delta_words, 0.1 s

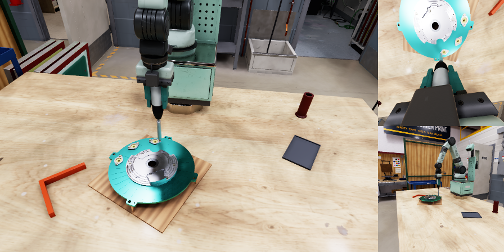R -82 396 603, 0 100 1, -99 0 13, 35. Camera 600, 2 62 78, 100 -3 0

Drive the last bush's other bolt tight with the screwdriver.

R down 3 tipaway 0 close 35
